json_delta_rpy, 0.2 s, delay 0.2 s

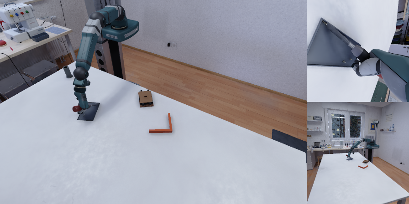R 257 -743 39, -45 -48 -75, 89 -32 -33, 0, tips 35 65 102, 21 40 65, 5 40 64. Base. Camera 942 -1101 780, -31 63 -71, 89 46 2

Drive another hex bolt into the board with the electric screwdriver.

{"arm": {"position": {"x": -0.2, "y": -2.3, "z": 1.8}}}
